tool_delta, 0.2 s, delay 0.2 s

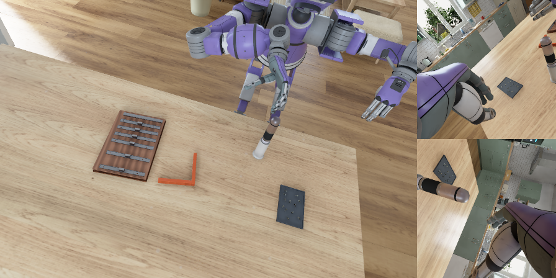R 248 601 611, -69 41 -60, 67 2 -74, 96, tips 15 -12 123, 21 106 124, 4 106 125, -12 106 122. L 617 609 591, -10 98 -14, 57 17 81, 15, tips 15 -32 125, 24 -62 126, 7 -62 125, -10 -40 66. Base. Camera 902, 11 81 58, 99 -13 0

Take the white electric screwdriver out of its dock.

R502554488488468490499t500501501i500500500m500500500r500500500 L500500500500500500501t500500500i500500500r500500500
